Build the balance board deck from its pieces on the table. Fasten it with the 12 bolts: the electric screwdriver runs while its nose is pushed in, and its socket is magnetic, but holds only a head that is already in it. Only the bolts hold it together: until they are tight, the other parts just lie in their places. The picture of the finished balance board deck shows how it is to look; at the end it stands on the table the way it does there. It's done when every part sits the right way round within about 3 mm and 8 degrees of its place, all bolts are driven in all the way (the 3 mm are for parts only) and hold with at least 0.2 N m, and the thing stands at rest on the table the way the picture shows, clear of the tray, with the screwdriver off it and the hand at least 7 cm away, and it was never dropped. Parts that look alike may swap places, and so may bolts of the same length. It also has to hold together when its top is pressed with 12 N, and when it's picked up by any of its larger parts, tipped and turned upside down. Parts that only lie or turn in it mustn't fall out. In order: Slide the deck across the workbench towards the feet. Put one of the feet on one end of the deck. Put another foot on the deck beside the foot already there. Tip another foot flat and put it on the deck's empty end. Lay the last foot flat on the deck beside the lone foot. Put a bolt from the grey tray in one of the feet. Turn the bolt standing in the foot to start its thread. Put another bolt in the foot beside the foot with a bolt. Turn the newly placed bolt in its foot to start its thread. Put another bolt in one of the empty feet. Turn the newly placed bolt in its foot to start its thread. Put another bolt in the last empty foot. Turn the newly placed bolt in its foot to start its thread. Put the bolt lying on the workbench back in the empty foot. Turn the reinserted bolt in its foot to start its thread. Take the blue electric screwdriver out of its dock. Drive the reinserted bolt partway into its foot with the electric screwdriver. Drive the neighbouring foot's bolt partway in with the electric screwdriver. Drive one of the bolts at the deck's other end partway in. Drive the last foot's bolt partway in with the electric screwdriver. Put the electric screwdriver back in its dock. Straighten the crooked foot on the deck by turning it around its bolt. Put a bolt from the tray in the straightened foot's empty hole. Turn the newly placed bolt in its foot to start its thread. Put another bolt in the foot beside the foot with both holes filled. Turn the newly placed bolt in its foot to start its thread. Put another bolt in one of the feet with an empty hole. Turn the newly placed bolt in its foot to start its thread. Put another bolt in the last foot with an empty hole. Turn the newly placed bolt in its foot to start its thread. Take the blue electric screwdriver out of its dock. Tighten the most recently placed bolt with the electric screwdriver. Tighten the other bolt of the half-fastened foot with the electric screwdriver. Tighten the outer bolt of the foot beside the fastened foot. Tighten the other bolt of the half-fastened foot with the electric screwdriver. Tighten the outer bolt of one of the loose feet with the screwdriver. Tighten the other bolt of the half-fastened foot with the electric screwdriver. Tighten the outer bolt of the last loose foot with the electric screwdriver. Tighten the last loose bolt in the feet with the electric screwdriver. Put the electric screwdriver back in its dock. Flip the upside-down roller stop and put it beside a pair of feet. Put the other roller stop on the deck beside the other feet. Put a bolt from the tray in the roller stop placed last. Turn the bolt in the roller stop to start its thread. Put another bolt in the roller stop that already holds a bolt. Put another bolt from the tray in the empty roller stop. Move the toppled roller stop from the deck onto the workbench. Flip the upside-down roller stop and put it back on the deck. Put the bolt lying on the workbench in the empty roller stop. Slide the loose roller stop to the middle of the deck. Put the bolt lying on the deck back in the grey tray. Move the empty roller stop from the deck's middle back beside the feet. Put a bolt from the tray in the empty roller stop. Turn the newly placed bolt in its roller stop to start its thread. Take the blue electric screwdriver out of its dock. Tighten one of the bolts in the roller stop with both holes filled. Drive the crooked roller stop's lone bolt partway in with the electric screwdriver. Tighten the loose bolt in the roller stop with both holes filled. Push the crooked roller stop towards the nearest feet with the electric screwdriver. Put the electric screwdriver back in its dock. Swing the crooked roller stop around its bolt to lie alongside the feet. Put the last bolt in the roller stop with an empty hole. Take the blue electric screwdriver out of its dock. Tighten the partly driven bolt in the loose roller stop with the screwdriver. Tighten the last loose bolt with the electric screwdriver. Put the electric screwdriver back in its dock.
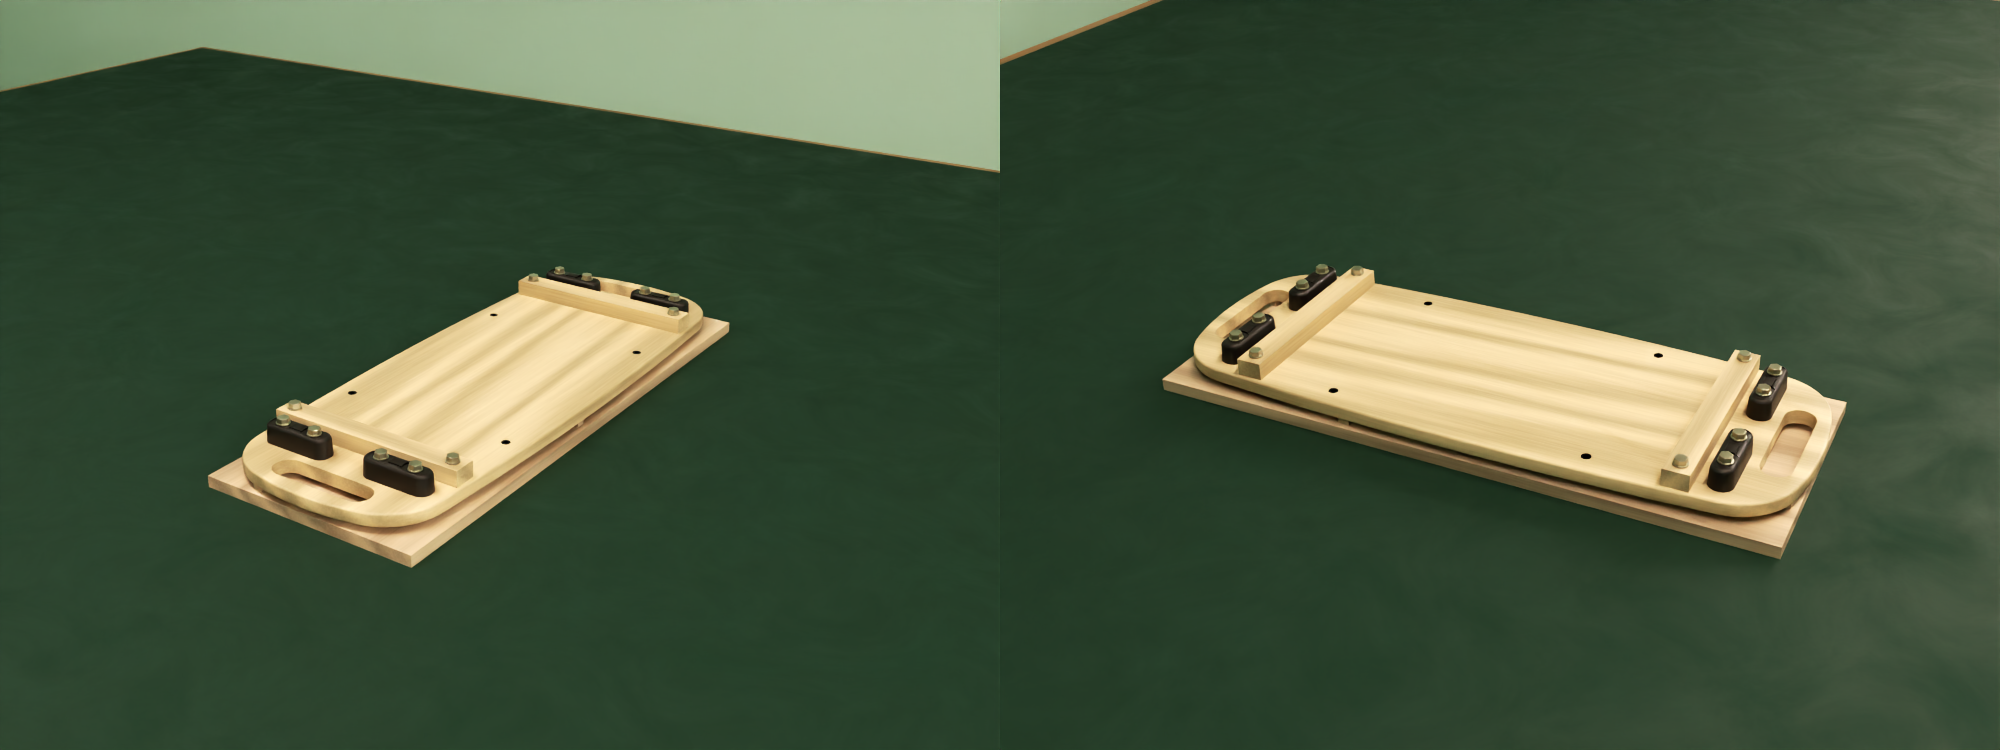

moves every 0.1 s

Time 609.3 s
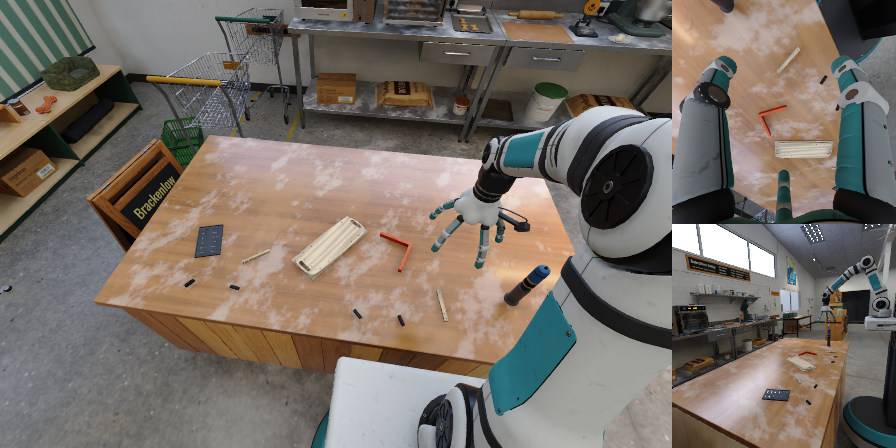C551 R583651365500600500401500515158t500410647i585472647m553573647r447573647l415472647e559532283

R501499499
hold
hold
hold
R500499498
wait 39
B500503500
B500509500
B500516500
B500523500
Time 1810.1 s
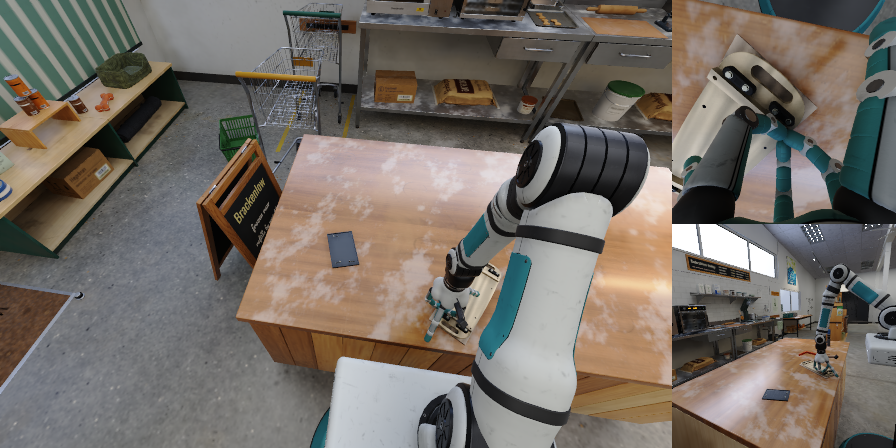C551 R582716341505600494440508579001t500492633i613464629m504505634r493509633l387464629e570556316

Rt500503498i497501503r503497499l503501503
Rt500502499i497501503m499500499l502501502
hold
hold
Ri499500501
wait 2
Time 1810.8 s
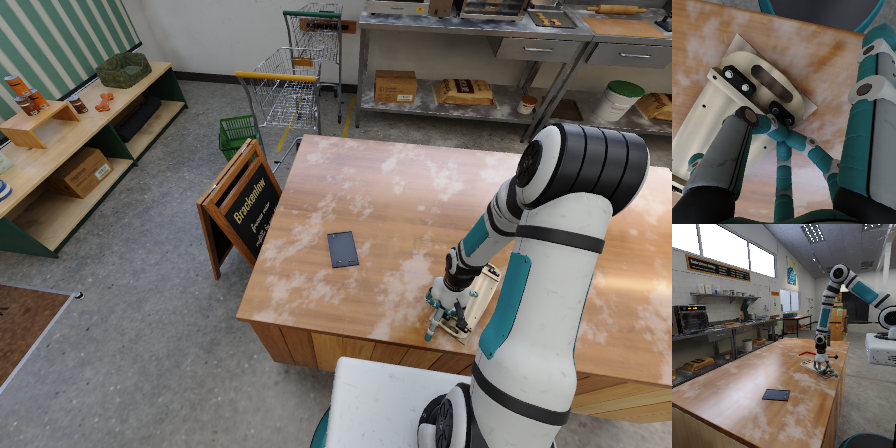C551 R582716341505600494440508579001t500493633i609465633m506506633r494508633l391465633e570556316

Ri501500499
R501500499501502499500
R500500500502519498500
R500500499502539498500
R500501499502550498500
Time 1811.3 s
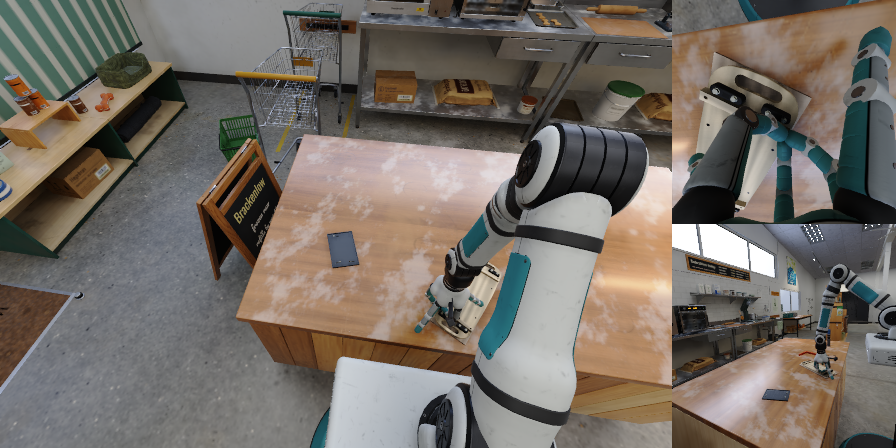C551 R582716341506600494474507596001t500493632i608465634m506506633r495508633l391465633e570556316

R500501499503552497500
R500500499503552497500
R501500499503551497500
R501500499503551497500r500497499
R501500499503552497500
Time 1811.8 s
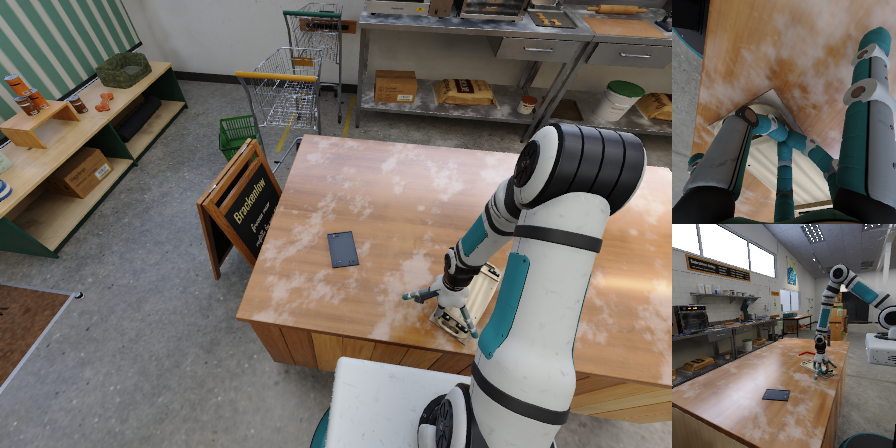C551 R582716342506600494557501582001t500493633i608465634m506506633r495509633l391465633e569556317

R501500499503552497500
R502500499503551497500r501498499
R502501499503551498500
R501501499503552498500
R501500499503552497500
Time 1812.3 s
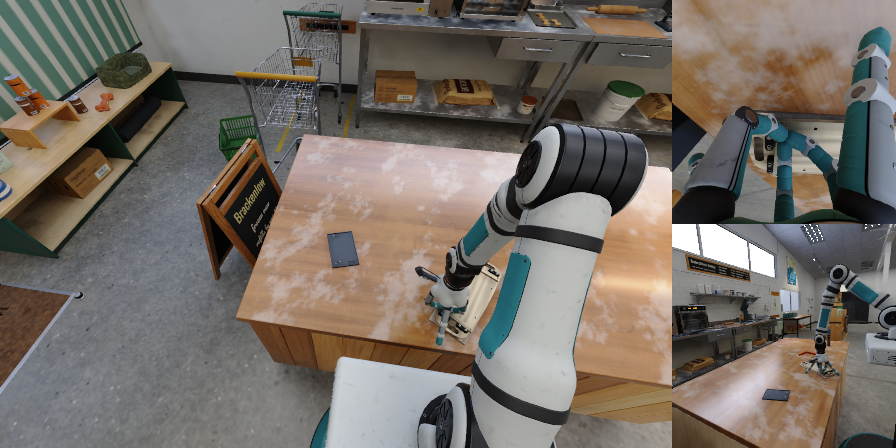C551 R582716342505600494599494489000t500493632i608465634m506505633r495508633l391465633e570556317

R501500499502552497500
R501501499503551497500
R501500500503551497500
R501500499503552497500
R501500499503549497500i502499498m499500499
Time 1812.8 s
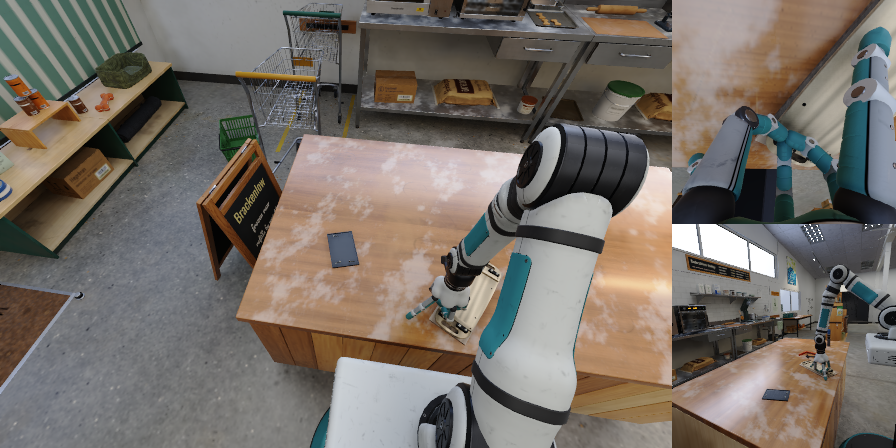C551 R583716342505600494555492417000t500493632i608465634m505505633r495508633l391465633e570556317

R500500499502532498500i501500499r500499500
R499499499500511499500t500499500i501500500m500501500r500501500l499500500
R500497500499487500500m500501500r499501500
R500495500499469502500t500498500m501501500r499502500
R500491499498460503500t500496500i502499498m502503500r498502500l499499499
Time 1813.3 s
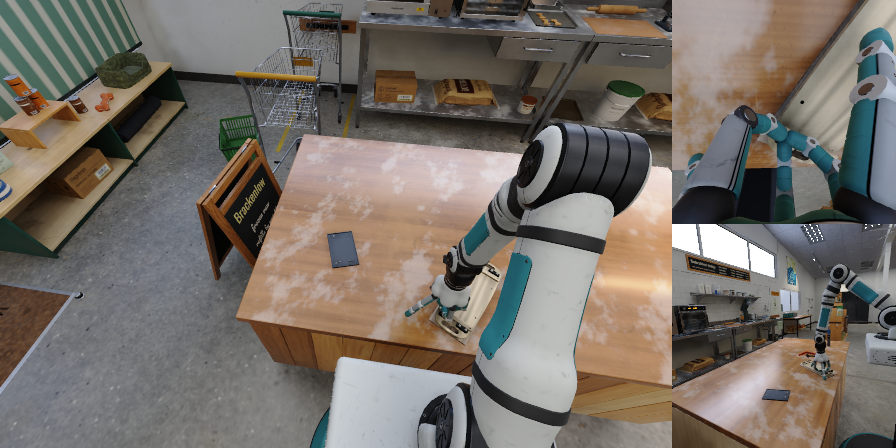C551 R582715342505600494557492418002t500492632i608466634m506506633r494509633l391465632e570555316

R501486498498457503500t500498500i503498497m500502500r499501500l498499498
R505484494499459503500t500495500i504498497m502504500r497503500l497499498
R509483488501464504500t500493500i504499497m503506500r496505500l498499498
R512484485502468504500t500490500m505508500r494508500l498499498
R513485484503471504500t500491500i501500499m505508500r495507500
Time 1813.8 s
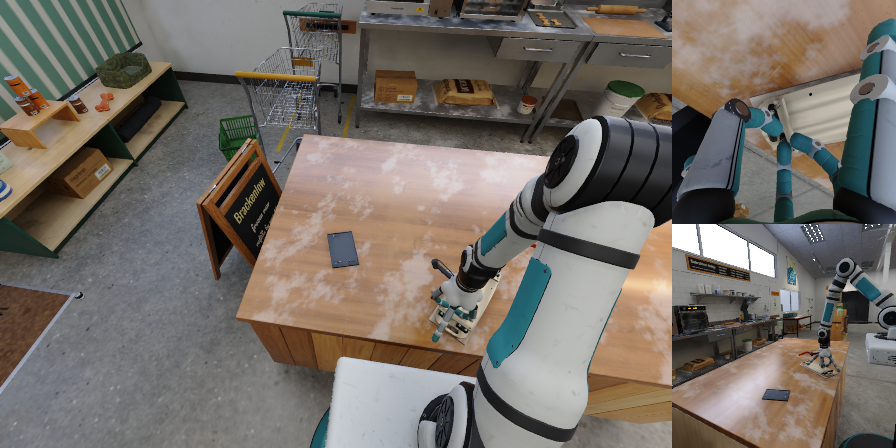C551 R586706337502600497596497473019t500482632i612464630m510513632r489515632l388464630e571548308

R510488487502477503500
R507492491501484501500r499502500
R504496495501491501500
R502498498
R501499499500500500500
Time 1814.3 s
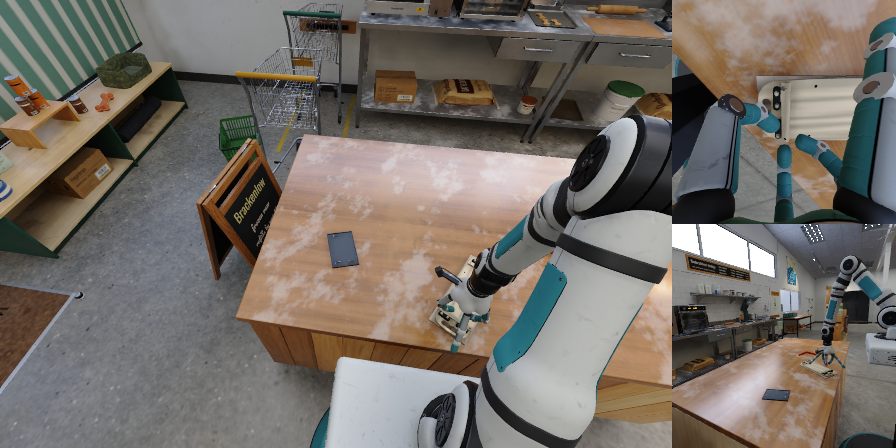C551 R589704334500600500600500493028t500478632i613464629m513517633r487518632l387463629e574545302

R500499499
hold
hold
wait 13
R500500499500496500500t500502500m499499500r500499500
R497503501499479500500t500505500m497496500r502496500
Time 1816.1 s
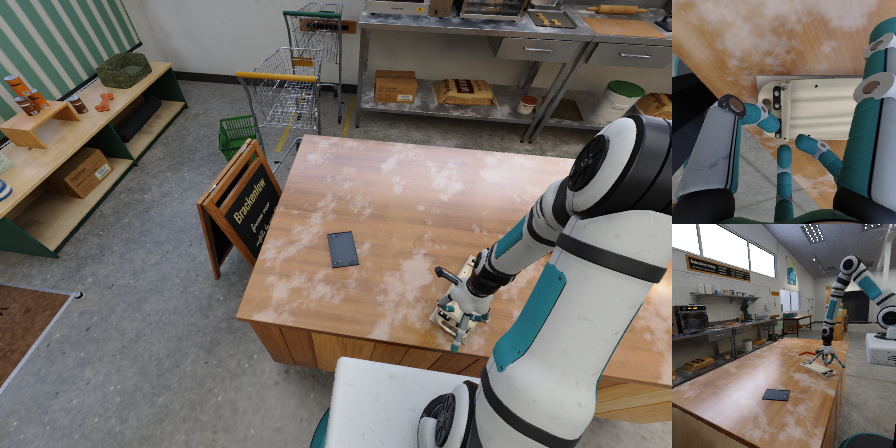C551 R589704334500600500600500495027t500478632i613464629m513517633r487518632l387463629e573545303

R495506504499461499500
R494507506498452499500t500504500r503496500
R493506506498450499500t500502499m499498499r501498499
R493506505498450500500t500507495i496501503m496494495r504495495l504501504
R493507505497450500500t500511492i494502505m493490492r507491493l506502505
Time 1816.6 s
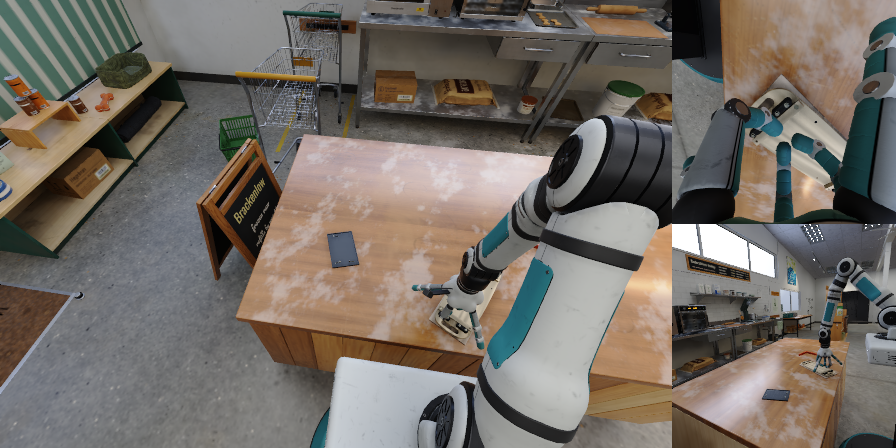C551 R585707337503600497570500571015t500485631i612464630m510513632r490513631l388463629e571548308

R494507506497450501500t500510493i494502505r506492494l506502505
R494507506497451501500t500495505i503499497m502504504r498503504l497499498
R495507505497451501500t500491507
R495507505497454501500
R496508503498468501500r499502502
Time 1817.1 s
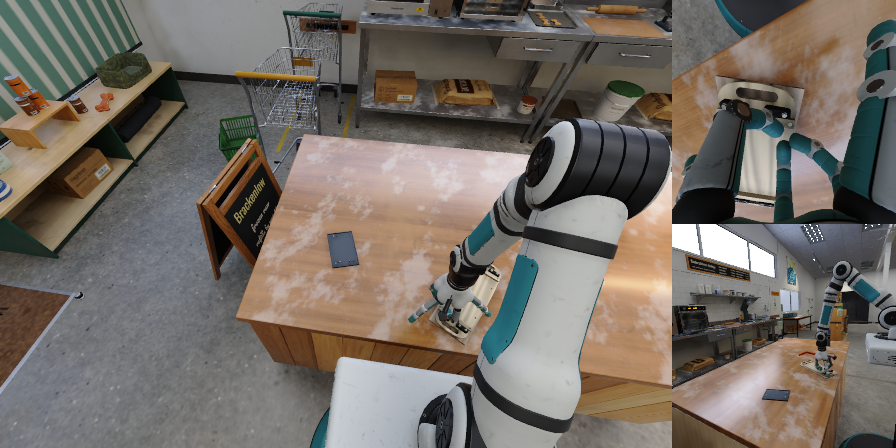C551 R583711340505600495494505600013t500486632i611464630m508511632r491512632l389464630e569552313

R498508501499483501500
R500505500499493500500
hold
hold
hold
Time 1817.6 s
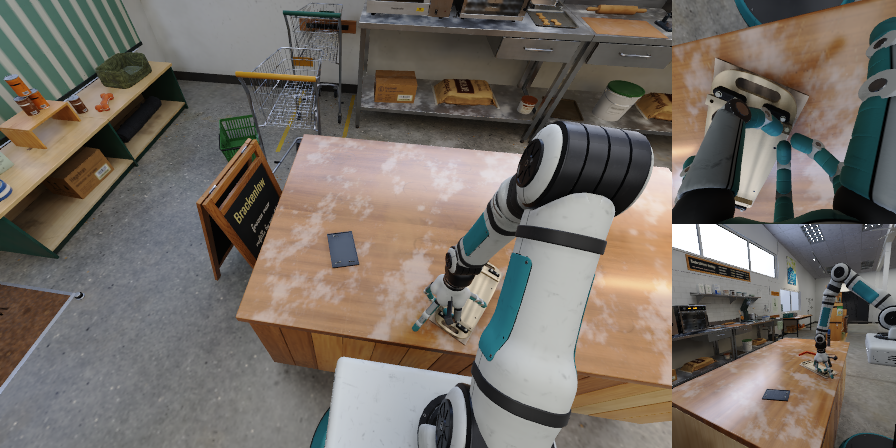C551 R582714341506600494470508595016t500484632i612464629m509513633r491513633l388463629e569554315

hold
R500500499
R500502499
R500503499
R500504499501500501500
R501504499
